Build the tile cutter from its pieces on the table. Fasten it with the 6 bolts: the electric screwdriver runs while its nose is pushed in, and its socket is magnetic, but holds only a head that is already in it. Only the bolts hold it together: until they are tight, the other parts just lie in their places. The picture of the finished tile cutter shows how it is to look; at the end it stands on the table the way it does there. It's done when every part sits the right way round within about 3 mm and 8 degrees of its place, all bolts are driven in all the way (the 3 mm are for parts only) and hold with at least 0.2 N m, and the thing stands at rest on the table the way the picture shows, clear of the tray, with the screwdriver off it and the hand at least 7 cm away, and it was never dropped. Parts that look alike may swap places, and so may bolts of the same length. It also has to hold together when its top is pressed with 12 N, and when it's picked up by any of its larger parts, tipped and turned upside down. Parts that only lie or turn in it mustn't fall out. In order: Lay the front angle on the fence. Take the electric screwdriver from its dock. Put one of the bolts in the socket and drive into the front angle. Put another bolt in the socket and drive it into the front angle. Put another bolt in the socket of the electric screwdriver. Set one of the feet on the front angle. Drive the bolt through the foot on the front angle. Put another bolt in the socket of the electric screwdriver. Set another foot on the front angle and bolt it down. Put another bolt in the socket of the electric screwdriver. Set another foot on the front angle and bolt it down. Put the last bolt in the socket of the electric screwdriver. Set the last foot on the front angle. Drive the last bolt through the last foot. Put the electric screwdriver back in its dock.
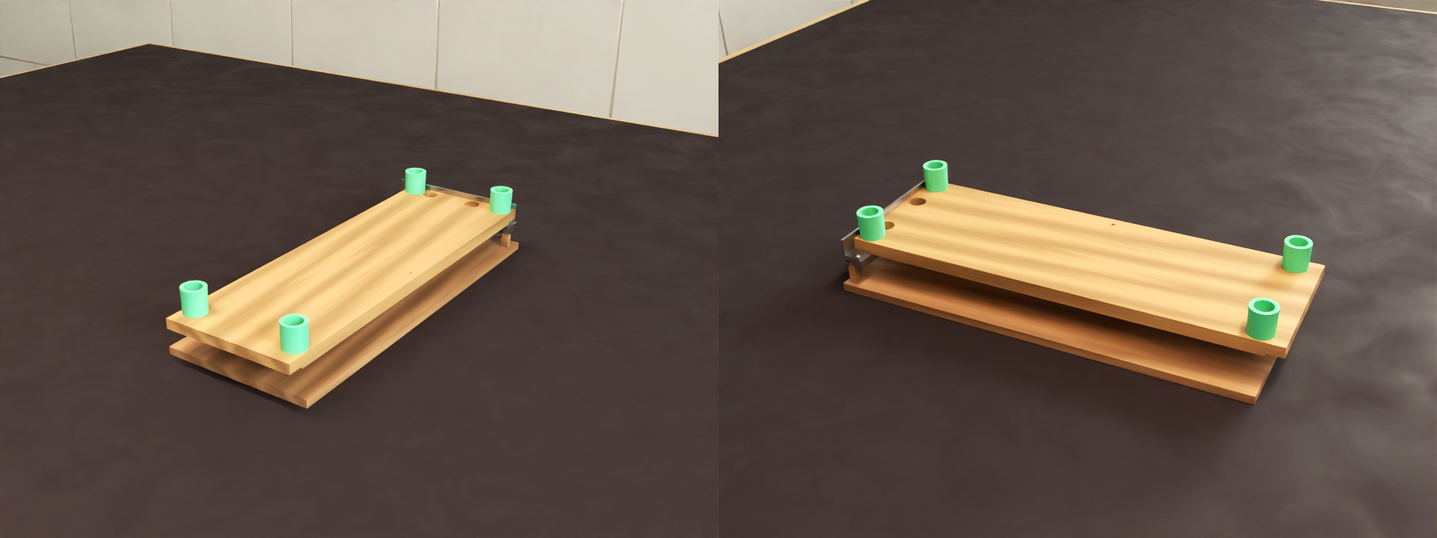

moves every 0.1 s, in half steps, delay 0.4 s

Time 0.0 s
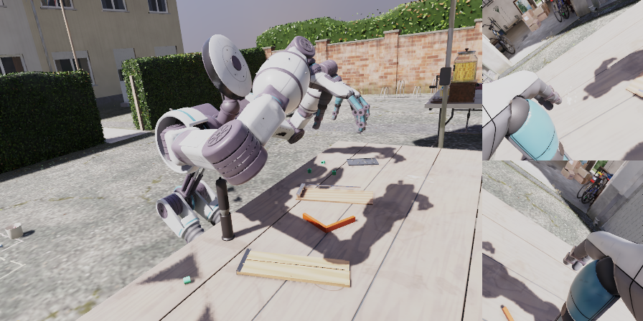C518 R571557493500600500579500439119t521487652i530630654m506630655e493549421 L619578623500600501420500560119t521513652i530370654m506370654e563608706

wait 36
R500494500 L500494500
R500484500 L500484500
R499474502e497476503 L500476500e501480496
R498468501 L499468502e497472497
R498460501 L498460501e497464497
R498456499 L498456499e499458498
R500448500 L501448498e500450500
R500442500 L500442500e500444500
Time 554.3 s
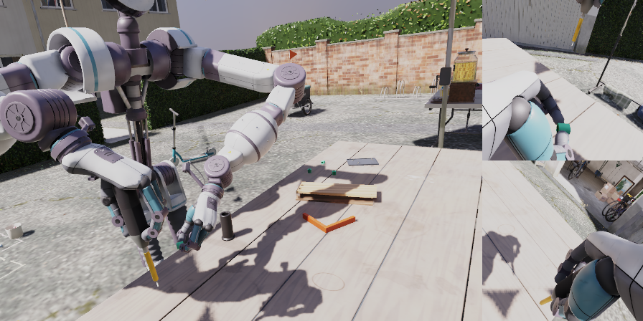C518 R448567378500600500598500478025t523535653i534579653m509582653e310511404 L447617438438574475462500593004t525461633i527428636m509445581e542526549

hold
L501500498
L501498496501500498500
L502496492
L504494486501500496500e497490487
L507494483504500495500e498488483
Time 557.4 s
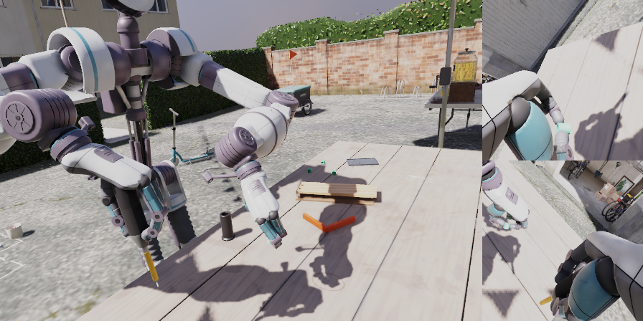C518 R448567378500600500598500478025t523535653i533579654m509582653e310511404 L513607421531594511472499596004t525461633i527428636m509445581e532549548

L566516555507496475500e472552550
L561518556506494477500e474548551
L556518555504494478500e475542547
L550518553505494483500e475538545
L544514551504494485500e476532541
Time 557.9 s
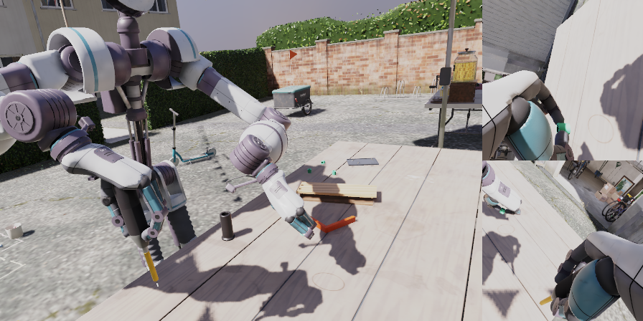C518 R448567378500600500598500478025t523535653i533579654m509582653e310511404 L534611434553583518469499595004t525461633i527428636m509445581e525566560

L537514547504496486500e477528537
L530514543503496488500e480526534
L525510538503496490500e484520529
L521510531503496490500
L518506524502496492500e489512518
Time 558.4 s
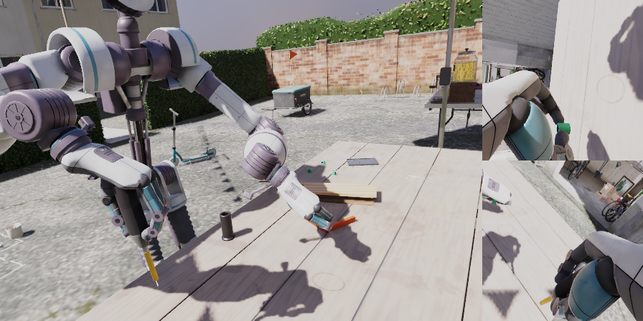C518 R448567378500600500598500478025t523535653i533579654m509582653e310511404 L548615449563573525464499593004t525461633i527428636m509445581e518577573

L511506520
L505504512
L503500505501500498500
hold
hold
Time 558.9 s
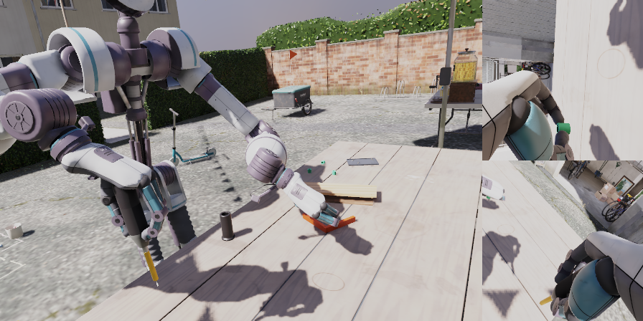C518 R448567378500600500598500478025t523535653i533579654m509582653e310511404 L555617457567568529461500592004t525461633i527428636m509445581e514581580

hold
hold
hold
L499506502
L499512504
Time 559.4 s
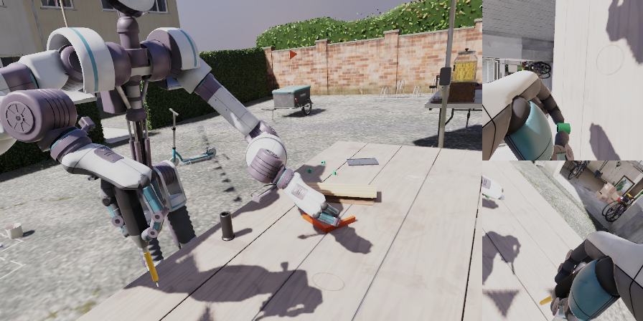C518 R448567378500600500598500478025t523535653i533579654m509582653e310511404 L555618458568567529461500592004t525461633i527428636m509445581e514582582

L499516504
L499514502
L499510502
hold
Rt500527491
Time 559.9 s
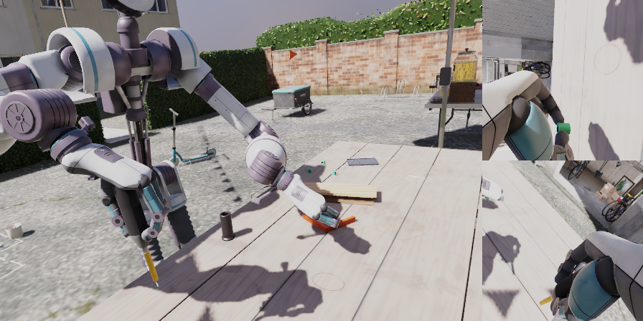C518 R448567378500600500598500478025t523535653i533579654m509582653e310511404 L555620459568567529461500592004t525461633i527428636m509445581e514582582

hold
hold
Rt501527491
hold
hold
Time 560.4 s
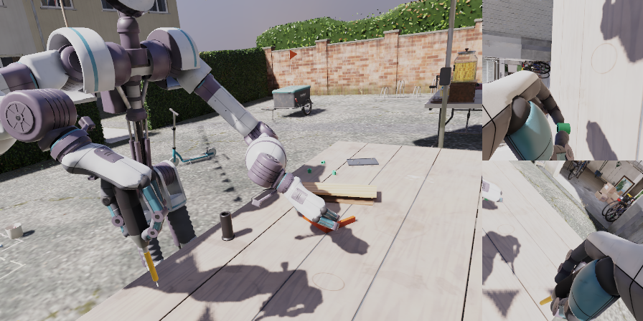C518 R448567378500600500598500478025t522535653i533579654m509582653e310511404 L555621459568567529461500592004t525461633i527428636m509445581e513583583

R501498502
R514498510500498500500
R532500519500494500500
R554502529499490502500
R571506538499488502500
R582508547498486501500
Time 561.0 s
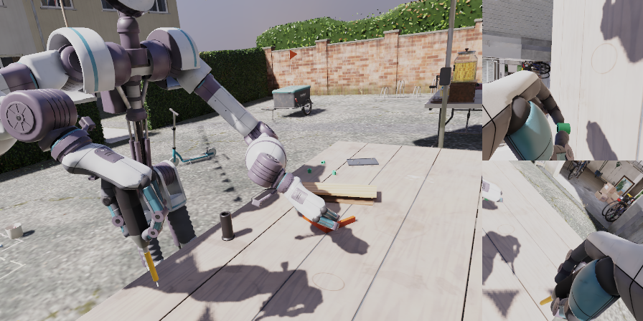C518 R449567379500600500598500478025t522535653i533579654m509582653e311513404 L555621459568567529461500592004t525461633i527428636m509445581e513583583

R587508553498484501500
R592506552499484502500
R593506548499484502500
R593508548498484501500
R590508549498484501500
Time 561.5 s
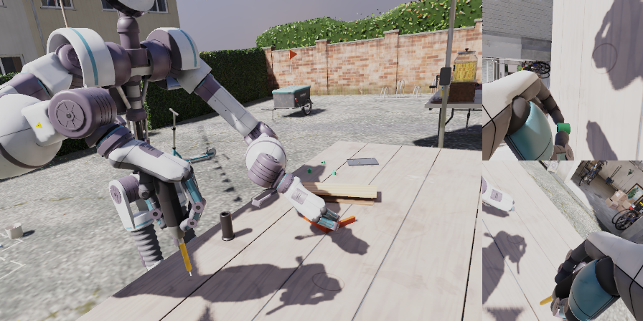C518 R465569388499600500599501488025t522535653i533579654m509582653e325532401 L555621459568567529461500592004t525461633i527428636m509445581e513583582

R588508551500484500500
R589508553500484500500
R593510554500484500500
R595508555498484501500
R593508554498484501500
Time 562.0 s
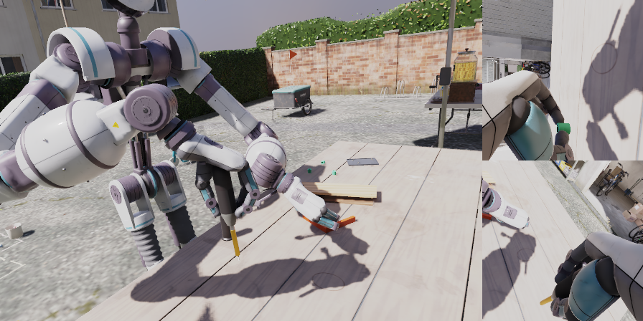C518 R490572401497600499600503503025t522535653i533579654m509582653e354548400 L555621459568567529461500592004t525461633i527428636m509445581e513583582

R589506553500484500500
R587508553500484500500
R588508551498484499500
R592508552498484499500
R594508551498484499500
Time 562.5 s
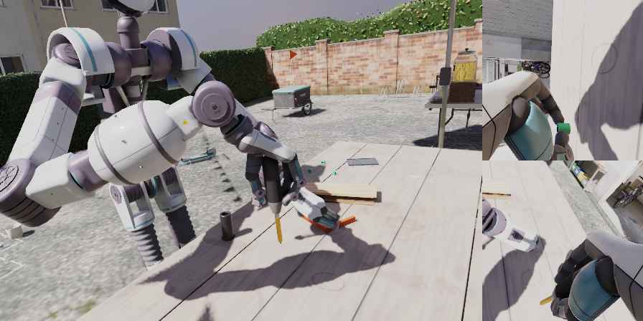C518 R515575415495600498598505519025t522535653i533579654m509582653e382554403 L555621459568567529461500592004t525461633i527428636m509445581e513583582

R594508551498484499500
R592508550500484500500
R590508551500484500500
R587510553498484499500
R587510553498484499500
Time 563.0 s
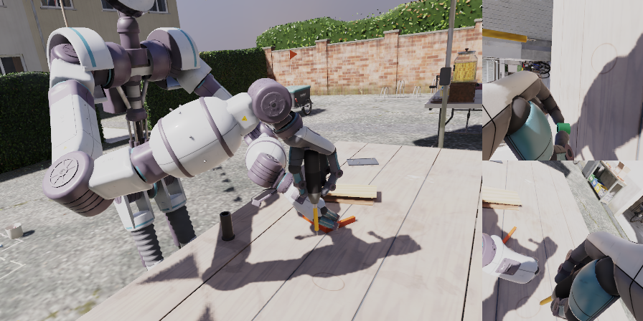C518 R542579430494600496594507535025t522535653i533579654m509582653e414555412 L555621459568567529461500592004t525461633i527428636m509445581e513583582

R589510553498484499500
R591508554498484499500
R589506553498486499500
R582506547498486499500
R572504538500488500500
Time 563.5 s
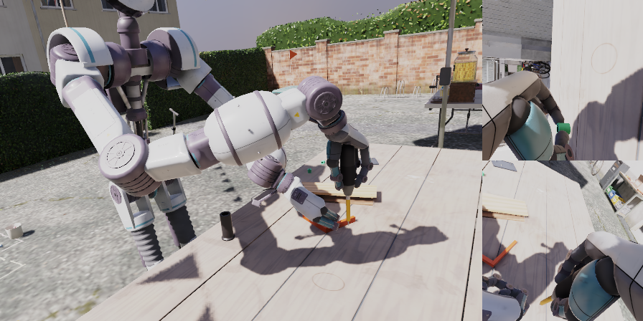C518 R564582442493600495588508547025t522535653i533579654m509582653e434551422 L555621459568567529461500592004t525461633i527428636m509445581e513583582

R554502529500490500500
R536500520499494498500
R516500511
hold
hold
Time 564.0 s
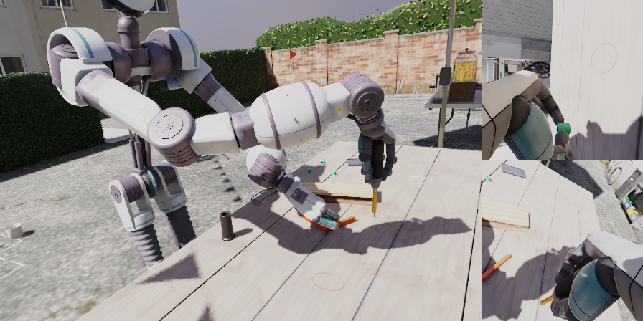C518 R586584455492600494581510558025t522535653i533579654m509582653e458541439 L555621459568567529461500592004t525461633i527428636m509445581e513583582

hold
hold
hold
B500502500
B500506500
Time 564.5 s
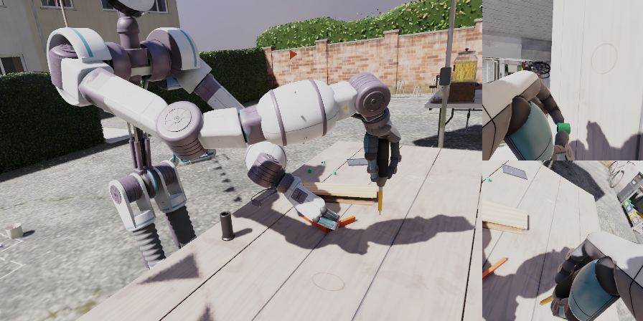C518 R589585457493600493580509560025t522535653i533579654m509582653e462539444 L555621459568567529461500592004t525461633i527428636m509445581e513583582

B500510500
R503498503 B500513500
B500516500
B500519500
B499523500
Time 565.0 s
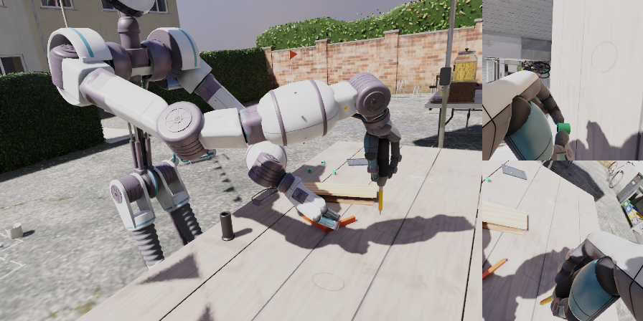C518 R589585457494600494580509560025t522535653i533579654m509582653e463539444 L556621460568567529461500592004t525461633i527428636m509445581e514583583

B499526499
B500528499
B500530500
Rt502527491 B500532500
B499534500
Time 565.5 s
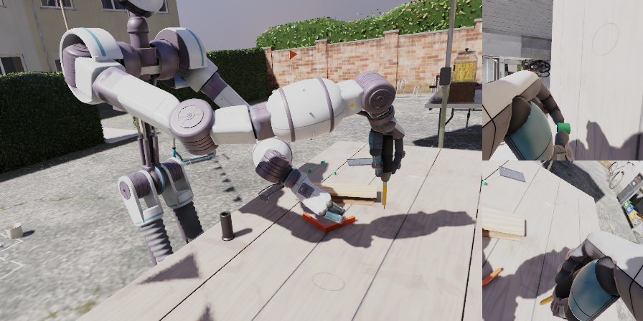C518 R596585466494600494580509560025t522535653i533579654m509582653e468538452 L562621468568567529461500592004t525461633i527428636m509445581e519583591

B499536499
Ri498490497 B499538500
B500539500
B500539500
B500539499
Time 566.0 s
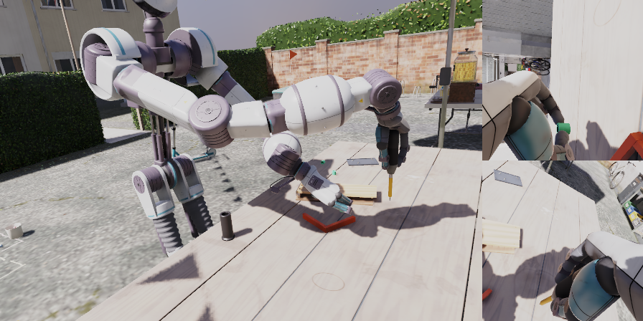C518 R606585479493600494580509560025t522536653i533579654m509582653e478539465 L572621482568567529461500592004t525461633i527428636m509445581e529583604

B499539499
B499539499
B499538500
L500498500 B500537500
B500536500
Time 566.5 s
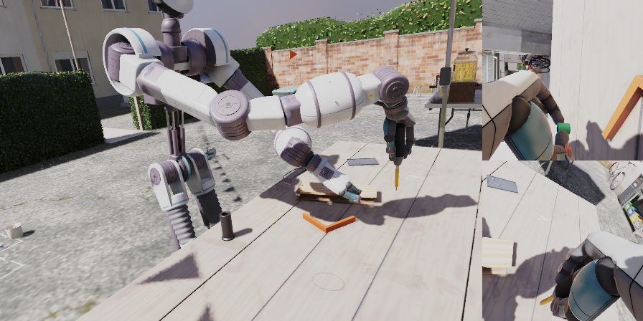C518 R619585496493600493580509559025t522535653i533579654m509582653e491538482 L585621499568567529461500592004t525461633i527428636m509445581e542583620

B500535500
B499533500
B499531499
B500528499
Rt501527491 B500525500
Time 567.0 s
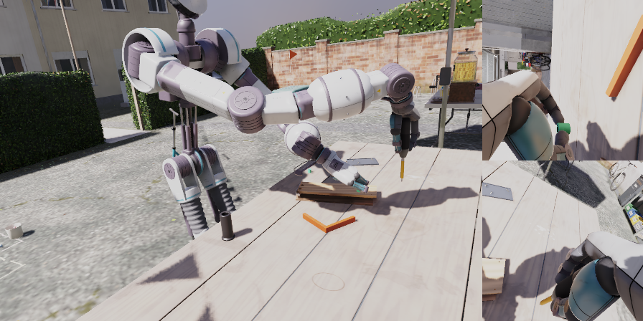C518 R631585512493600493580509559025t522535653i533579654m509582653e503538498 L597621514568567529461500592004t525461633i527428636m509445581e554583636

B500522500
B500519500
B500516500
B499513500
B499510500
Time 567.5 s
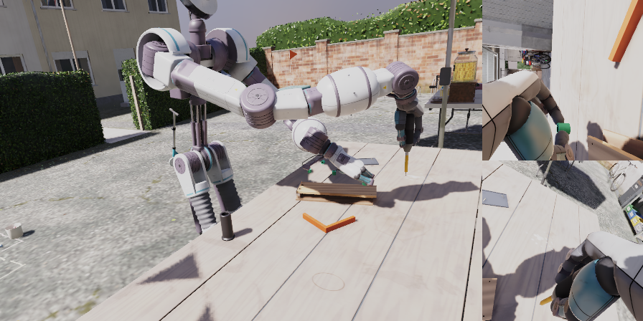C518 R640585524493600493580509559025t522535653i533579654m509582653e512538511 L606621527568568528461500592004t525461633i527428636m509445581e564583649

B500506500
hold
Ri499490497
hold
hold
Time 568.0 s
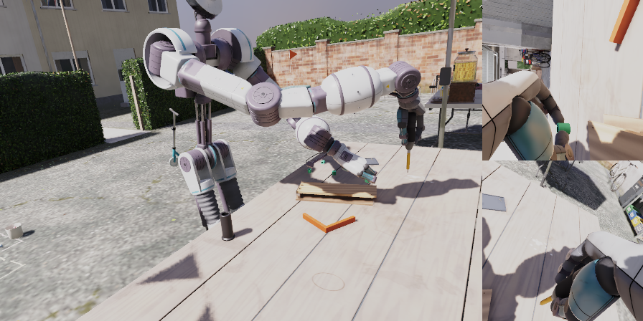C518 R644585530493600493580509559025t522535653i533579654m509582653e517538517 L610621533568568528461500592004t525461633i527428636m509445581e568583656

hold
hold
hold
hold
hold
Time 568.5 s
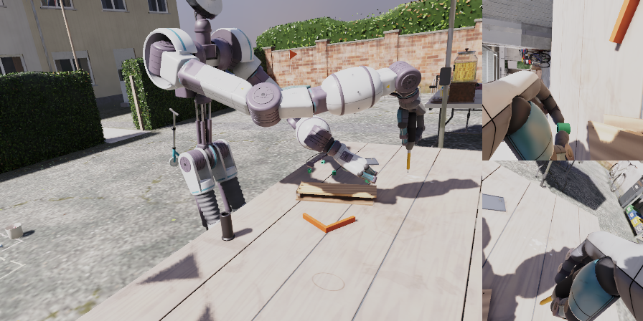C518 R644585529493600493580509559025t522535653i533579654m509582653e517538518 L610621532568567529461500592004t525461633i527428636m509445581e569583656

hold
hold
hold
hold
hold
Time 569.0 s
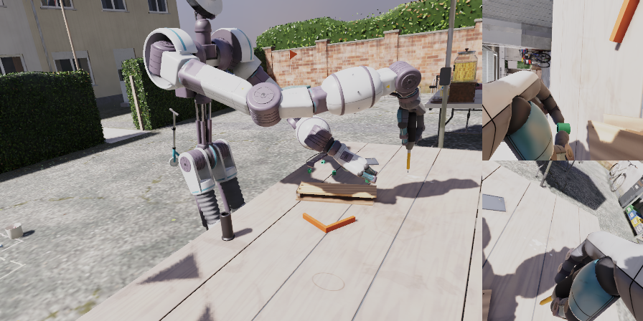C518 R644585530493600493580509559025t522535653i533579654m509582653e517539518 L610621532568567529461500592004t525461633i527428636m509445581e569583656

hold
hold
hold
Rt501526491
hold
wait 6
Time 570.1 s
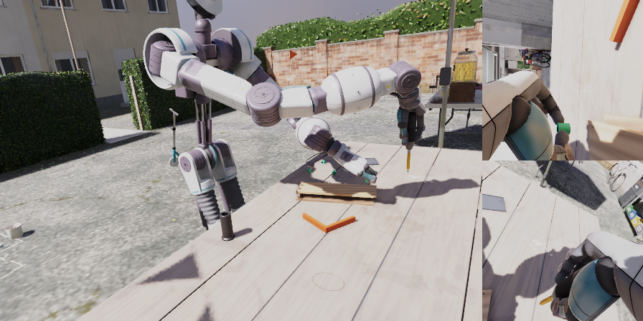C518 R644585530493600493580509559025t522535653i533579654m509582653e517538518 L610621532568567529461500592004t525461633i527428636m509445581e569583656

hold
hold
hold
hold
hold
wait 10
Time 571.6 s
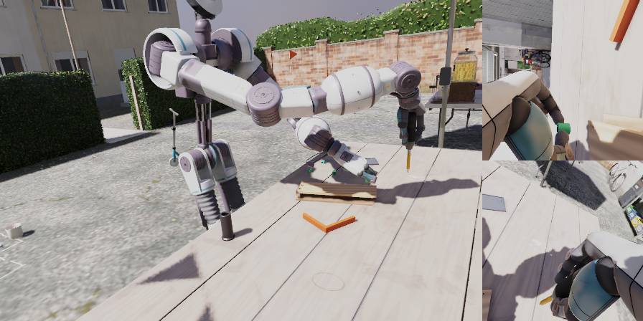C518 R644585530493600493580509559025t522535653i533579654m509582653e517538518 L610621532568567529461500592004t525461633i527428636m509445581e569583656

hold
hold
hold
hold
hold
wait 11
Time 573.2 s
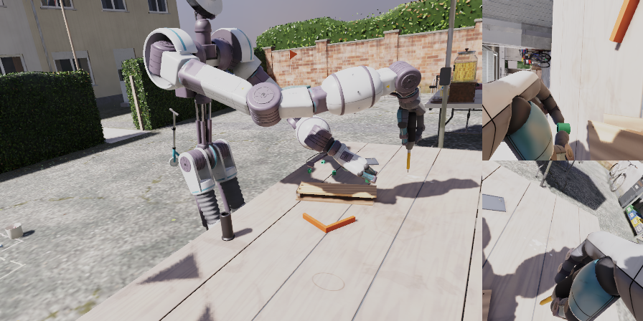C518 R644585530493600493580509559025t522535653i533579654m509582653e517538518 L610621532568567529461500592004t525461633i527428636m509445581e569583656

hold
hold
hold
hold
hold
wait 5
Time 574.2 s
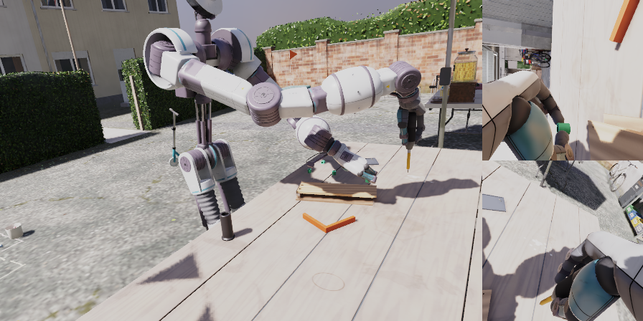C518 R644585530493600493580509559025t522535653i533579654m509582653e517538518 L610621532568567529461500592004t525461633i527428636m509445581e569583656

hold
hold
hold
hold
hold
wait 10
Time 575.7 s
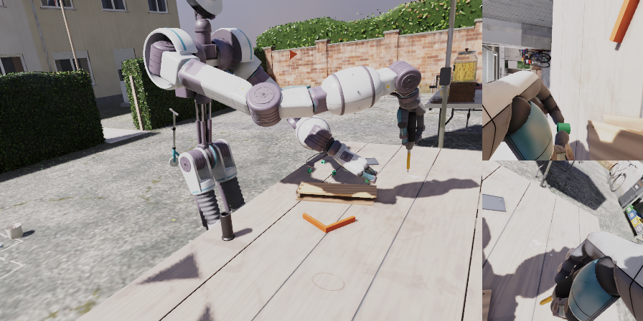C518 R644585530493600493580509559025t522535653i533579654m509582653e517538518 L610621532568567529461500592004t525461633i527428636m509445581e569583656

R498504499 L498506499
R496512499 L497518497
R497518497500498500500 L495530495
R497516495 L494536492
R497514495 L492532492
R497516497 L493526496500498500500
R496512499t502526491 L496516499
hold
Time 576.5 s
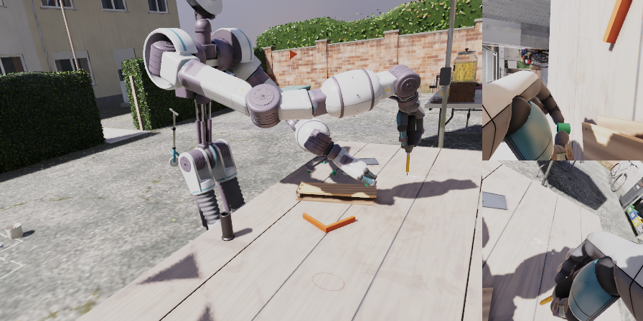C518 R644588529493600493580509560025t522535653i533579654m509582653e517540518 L610626532568567529461500592004t525461633i527428636m509445581e568584655

hold
hold
R500498500
hold
hold
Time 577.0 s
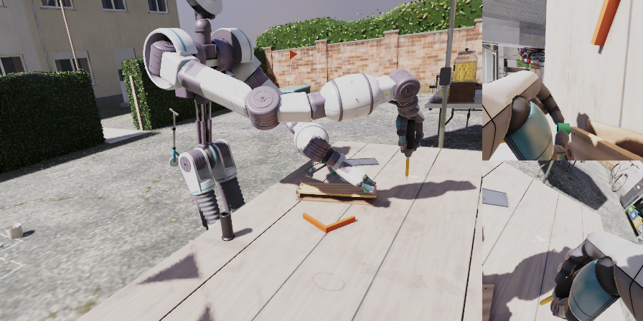C518 R643591529494600493580509560025t523535653i533579654m509582653e516541518 L609631531568567529460500592004t525461633i527428636m509445581e565586654

hold
hold
hold
hold
hold
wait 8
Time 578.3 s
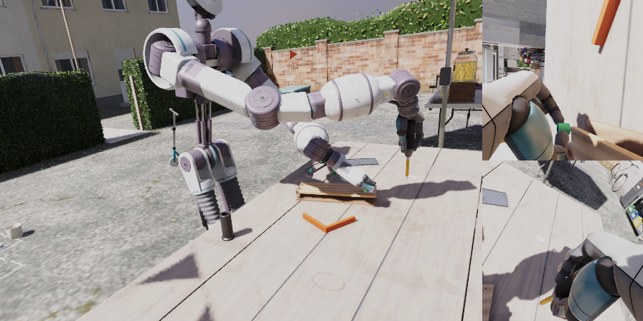C518 R643591529493600493580509560025t523535653i533579654m509582653e516541518 L609631531568567529460500592004t525461633i527428636m509445581e565586654

hold
hold
hold
hold
hold
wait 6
